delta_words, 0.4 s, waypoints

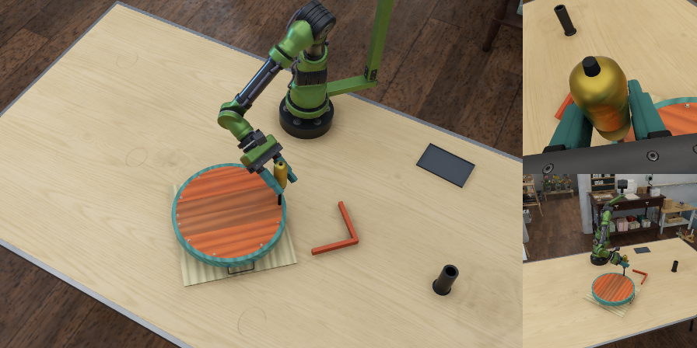R 53 1269 837, 62 50 -60, -70 0 -72, 40. Camera 1468, 0 83 56, 100 1 0

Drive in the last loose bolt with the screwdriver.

R right 1 down 5 away 1 tipaway 0 close 40
